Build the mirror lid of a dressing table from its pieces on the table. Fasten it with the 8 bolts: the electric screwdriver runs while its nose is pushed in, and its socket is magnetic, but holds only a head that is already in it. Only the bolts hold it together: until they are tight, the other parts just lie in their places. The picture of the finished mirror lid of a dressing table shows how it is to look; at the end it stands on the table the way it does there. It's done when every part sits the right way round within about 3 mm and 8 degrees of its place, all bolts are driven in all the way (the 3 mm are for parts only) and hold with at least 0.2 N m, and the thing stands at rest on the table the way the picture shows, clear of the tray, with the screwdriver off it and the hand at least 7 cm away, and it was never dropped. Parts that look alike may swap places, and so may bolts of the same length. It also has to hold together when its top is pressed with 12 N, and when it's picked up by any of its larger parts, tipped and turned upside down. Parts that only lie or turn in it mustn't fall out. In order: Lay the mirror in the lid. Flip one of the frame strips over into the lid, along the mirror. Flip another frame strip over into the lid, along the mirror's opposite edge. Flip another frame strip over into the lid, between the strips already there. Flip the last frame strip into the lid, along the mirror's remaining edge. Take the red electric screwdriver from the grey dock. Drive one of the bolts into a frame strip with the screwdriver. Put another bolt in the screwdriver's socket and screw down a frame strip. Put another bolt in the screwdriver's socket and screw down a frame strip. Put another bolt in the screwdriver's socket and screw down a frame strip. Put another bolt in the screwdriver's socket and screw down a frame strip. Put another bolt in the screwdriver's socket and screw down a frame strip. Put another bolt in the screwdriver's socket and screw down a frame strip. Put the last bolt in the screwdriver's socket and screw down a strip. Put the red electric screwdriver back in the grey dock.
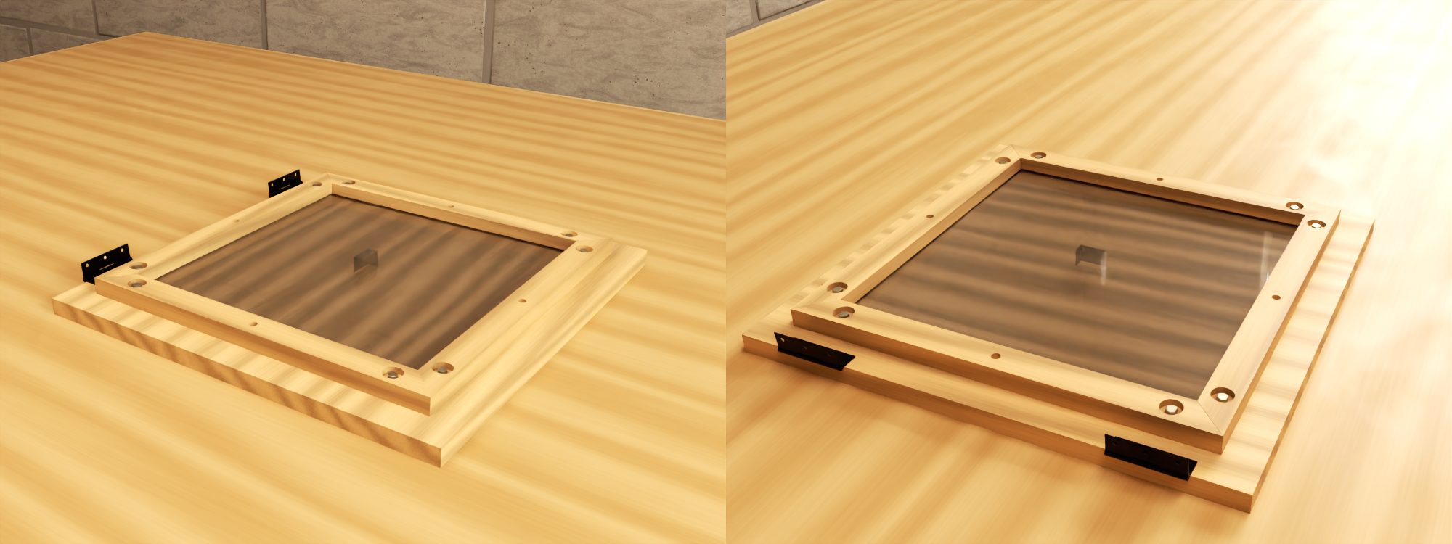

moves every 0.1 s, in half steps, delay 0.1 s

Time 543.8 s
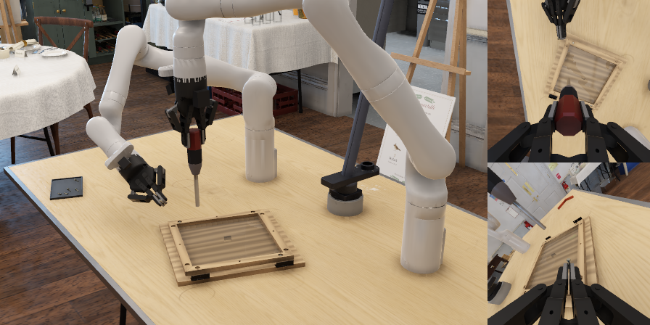C522 R447684639561533428425554462002e413609756 L468635616502600500581498559032e543550591

R539496467454486529500
R541494468454488529500
R543494464454488529500
R546494462457490529500
R549498454468494521500
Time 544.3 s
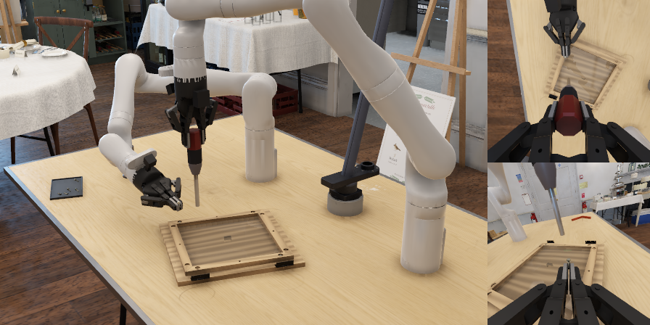C522 R457684630562520424422514439002e410629759 L468635616502600500581499559032e543550591

R546502450482498513500
R540504456
R527504467497500501500
R511502483
R505502496
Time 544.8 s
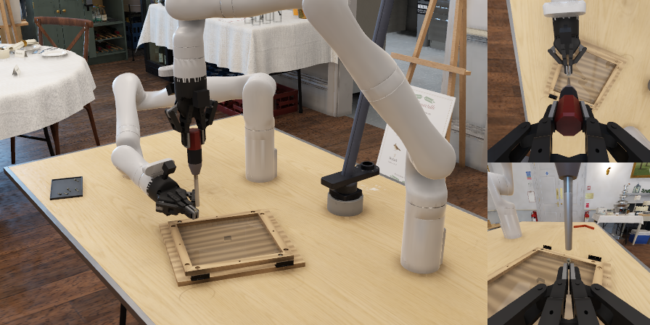C522 R467684619563515423423500437002e408642752 L468635616502600500581498559032e543550591

hold
hold
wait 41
R500500500499500502500
R500498500497500505500
R499496497492500510500
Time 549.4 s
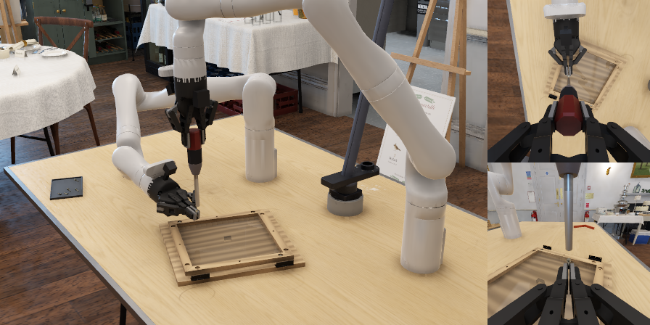C522 R467685619562515423423499437002e408643752 L468635616502600500581498559032e543550591

R500494496487500516500
R502492492482500520500
R502492492483500523500
R500492496485500519500
R499492497489500512500
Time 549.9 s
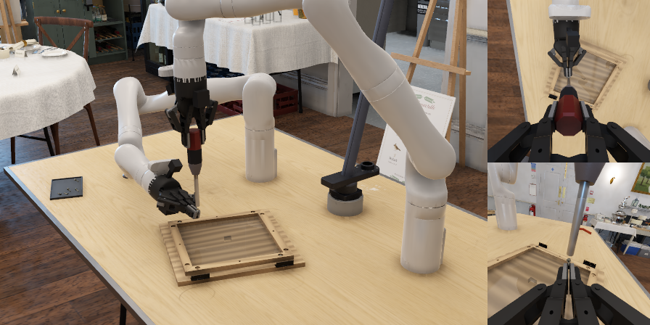C522 R467683617560515422424480438002e409646753 L468635616502600500581498559032e543550591

R499492497e500494500
R501494498499500502500
R502494501
R500496500
R497496498
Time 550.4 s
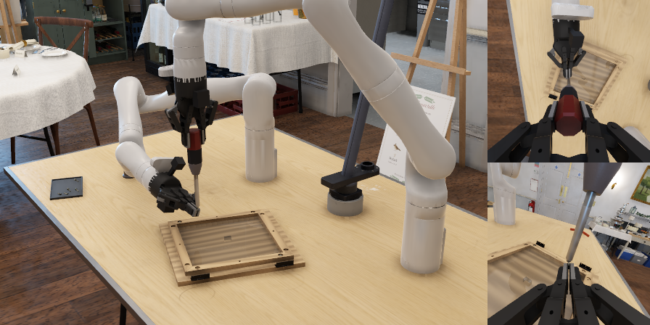C522 R467681617559515421426472439002e409646753 L468635616502600500581498559032e543550591

hold
R497498498
R497498498505500496500
R498498499508500490500
R502498501511502485500
